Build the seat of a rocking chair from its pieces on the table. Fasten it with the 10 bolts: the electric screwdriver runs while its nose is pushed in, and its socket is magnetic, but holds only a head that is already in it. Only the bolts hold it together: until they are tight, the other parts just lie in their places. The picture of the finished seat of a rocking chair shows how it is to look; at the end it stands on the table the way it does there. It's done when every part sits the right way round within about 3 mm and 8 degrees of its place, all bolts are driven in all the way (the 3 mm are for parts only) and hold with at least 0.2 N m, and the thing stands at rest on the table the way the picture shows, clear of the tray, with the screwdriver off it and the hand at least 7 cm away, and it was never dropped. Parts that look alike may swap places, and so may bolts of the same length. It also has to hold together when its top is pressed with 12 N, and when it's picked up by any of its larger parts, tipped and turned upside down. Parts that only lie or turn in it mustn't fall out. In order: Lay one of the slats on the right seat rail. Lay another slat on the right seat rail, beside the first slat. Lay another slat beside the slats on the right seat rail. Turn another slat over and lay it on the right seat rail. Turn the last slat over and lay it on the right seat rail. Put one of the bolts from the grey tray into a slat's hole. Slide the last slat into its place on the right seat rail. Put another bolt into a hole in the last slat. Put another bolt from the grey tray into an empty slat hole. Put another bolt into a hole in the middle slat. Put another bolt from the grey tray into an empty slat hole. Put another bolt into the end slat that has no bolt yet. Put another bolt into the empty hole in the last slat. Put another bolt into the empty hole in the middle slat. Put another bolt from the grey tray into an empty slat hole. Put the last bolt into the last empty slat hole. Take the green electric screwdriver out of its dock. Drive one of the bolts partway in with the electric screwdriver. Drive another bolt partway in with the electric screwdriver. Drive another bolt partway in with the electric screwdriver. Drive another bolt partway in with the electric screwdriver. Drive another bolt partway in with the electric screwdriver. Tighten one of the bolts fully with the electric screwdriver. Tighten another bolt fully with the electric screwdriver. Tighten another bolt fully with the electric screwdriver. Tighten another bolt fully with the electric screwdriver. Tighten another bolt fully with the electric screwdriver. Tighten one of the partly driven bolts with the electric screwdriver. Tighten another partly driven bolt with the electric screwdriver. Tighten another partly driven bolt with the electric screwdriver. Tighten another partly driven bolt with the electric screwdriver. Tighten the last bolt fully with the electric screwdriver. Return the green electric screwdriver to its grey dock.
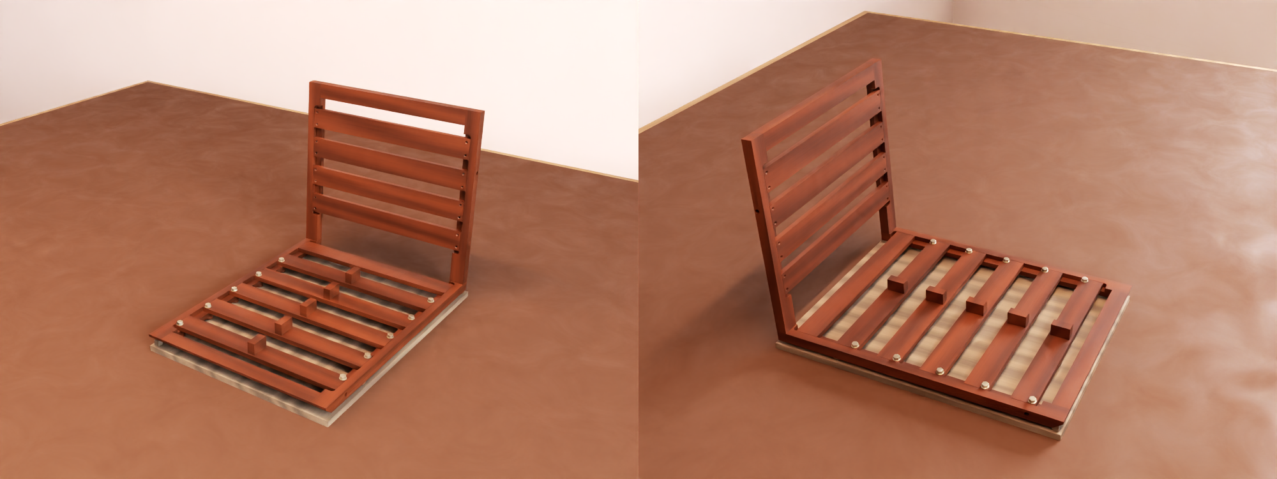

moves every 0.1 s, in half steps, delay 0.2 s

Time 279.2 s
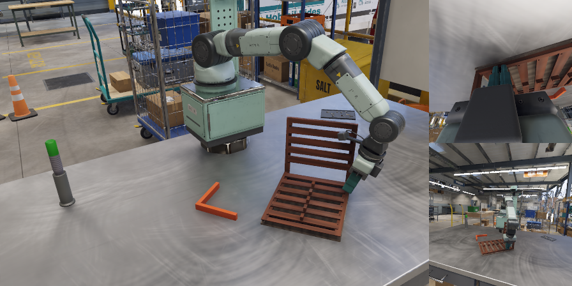C527 R589659479472594519445500417006e557554512

R499502502
hold
hold
R499500502
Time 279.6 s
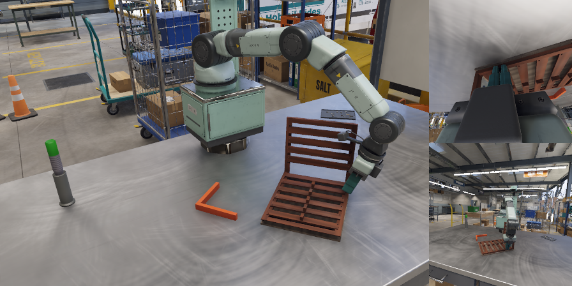C527 R589659479472594519445500417006e557555512

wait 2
R498500499
R496502499
hold
R498502499
R500502500
